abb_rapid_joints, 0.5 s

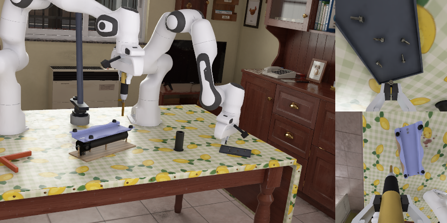R joints 54 9 -13 105 2 66 -60, 511 39 347, 0 -1 -100, -98 -17 0, 31. L joints -14 27 -10 134 19 25 -190, 507 574 37, -3 -8 -100, 52 -85 5, 2. Camera 2086 -572 699, -85 44 -27, 44 89 9
T_ROB_R: MoveAbsJ [53.8,8.8,-13.0,105.3,2.1,66.1,-59.7], vmax, fine, tool0;
T_ROB_R: g_MoveTo 31.3;
T_ROB_L: MoveAbsJ [-14.1,26.5,-10.2,133.5,18.8,25.0,-189.7], vmax, fine, tool0;
T_ROB_L: g_MoveTo 1.8;

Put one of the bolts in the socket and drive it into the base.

T_ROB_R: MoveAbsJ [53.9,8.8,-13.0,105.2,2.1,66.2,-59.7], vmax, fine, tool0;
T_ROB_R: g_MoveTo 0.1;
T_ROB_L: MoveAbsJ [-15.8,19.9,-9.8,138.4,30.5,33.8,-170.9], vmax, fine, tool0;
T_ROB_L: g_MoveTo 2.8;
